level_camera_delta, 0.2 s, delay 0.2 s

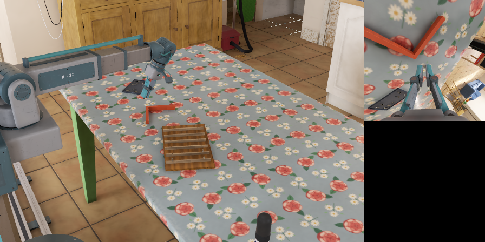R -176 831 1696, -42 90 -13, -61 -38 -69, 6. Base. Camera 914, -1 50 87, 100 2 0

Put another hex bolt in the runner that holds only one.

R536496395474518479499
